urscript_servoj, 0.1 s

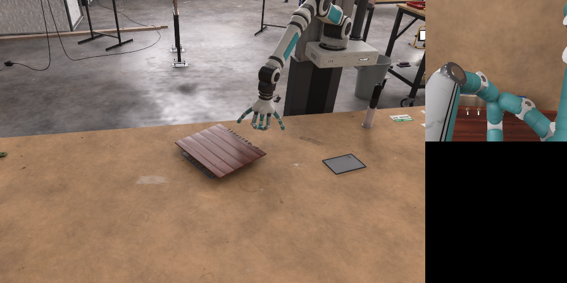R joints 48 55 74 -2 46 -28, 512 -504 73, 5 -8 -100, 94 -32 7, 4, tips 0 -9 131, 99 -32 140, 7 8 132, -7 7 132, -100 -32 139. Torso joints 672. Base. Camera 1744 -885 864, -82 11 -56, 14 99 0
servoj([0.8324, 0.9661, 1.2831, -0.0286, 0.8007, -0.4880])
rq_move(249)
set_thumb([0.000, -0.009, 0.131])
set_index([0.099, -0.032, 0.140])
set_middle([0.007, 0.008, 0.132])
set_ring([-0.007, 0.007, 0.132])
set_little([-0.100, -0.032, 0.139])
set_torso([0.672])
set_base([0.000, 0.000, 0.0000])

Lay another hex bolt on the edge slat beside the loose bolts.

servoj([0.9028, 0.9965, 1.2298, -0.0253, 0.8074, -0.3370])
rq_move(254)
set_thumb([0.000, -0.009, 0.130])
set_index([0.100, -0.032, 0.139])
set_middle([0.004, 0.006, 0.130])
set_ring([-0.004, 0.007, 0.130])
set_little([-0.099, -0.032, 0.139])
set_base([0.000, 0.000, -0.0001])
